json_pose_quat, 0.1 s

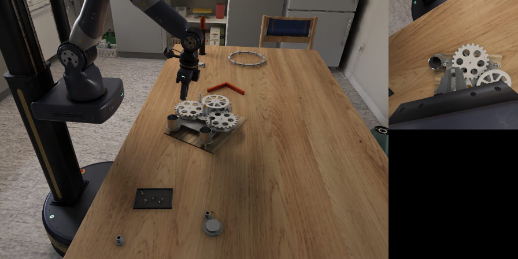R 468 -17 907, -15 3 -99, 16 99 1, 13. Base. Camera 622 -996 1439, -9 81 -57, 99 12 1
{"arm": {"position": [0.468, -0.017, 0.907], "rotation": [0.076, -0.080, -0.994, -0.010], "gripper": 0.013}, "base": [0.000, 0.000, 0.000]}

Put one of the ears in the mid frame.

{"arm": {"position": [0.489, 0.028, 0.910], "rotation": [0.090, -0.050, -0.995, -0.008], "gripper": 0.000}}
